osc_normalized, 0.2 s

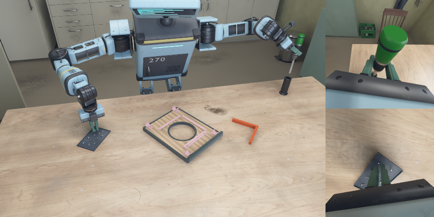R 465 -427 26, 1 1 -100, -30 96 0, 8. L 334 683 270, 23 79 -57, 96 -28 0, 31. Base. Camera 1480 -264 876, -79 14 -60, 18 98 -1

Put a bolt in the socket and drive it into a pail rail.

[0.003, 0.000, -0.012, -0.007, 0.001, -0.007, 0.83, 0.000, 0.000, 0.000, 0.000, 0.000, 0.000, 1.00, 0.000, 0.000, 0.000]
